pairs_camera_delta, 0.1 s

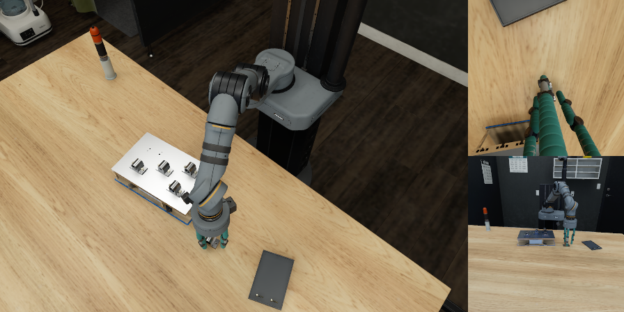R -61 250 1104, 0 57 82, 5 82 -57, 48. Base. Camera 1080, 0 -56 -83

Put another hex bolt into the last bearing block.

position x=+0 y=-2 z=-2 grip=-1 | base forward=+0 left=+0 turn_left=+0.0
